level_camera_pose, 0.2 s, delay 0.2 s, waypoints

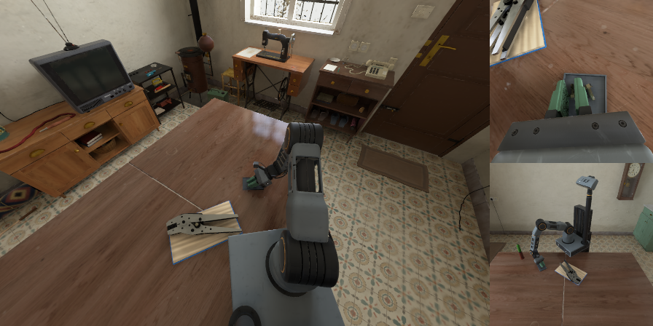R 31 752 453, -82 53 -22, -25 1 97, 14. Base. Camera 779, 0 78 62, 100 0 0
R508688363418553478475501597014 B500500500

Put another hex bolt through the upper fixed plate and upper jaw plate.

R508683363418553478474501597008
